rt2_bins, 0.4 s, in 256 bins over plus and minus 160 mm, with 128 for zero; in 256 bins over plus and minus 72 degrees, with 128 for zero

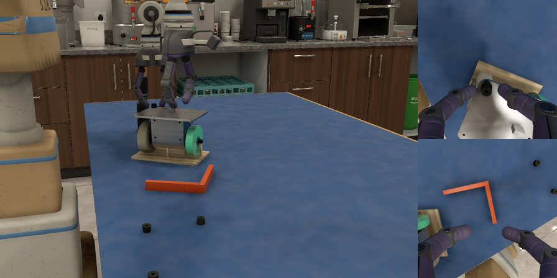R 362 -268 956, -1 0 -100, -64 -77 1, 37, tips 0 -27 140, 0 26 140. L 358 50 897, 1 0 -100, 98 -17 0, 26, tips 0 22 146, 0 -21 147. Base. Camera 167 -1175 1139, 26 93 -27, 96 -27 0

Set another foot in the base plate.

0 128 128 128 128 128 128 0 128 103 128 128 151 127 128 128 128 128 128 128 201 128 128 128 128 128 128 128 128 128
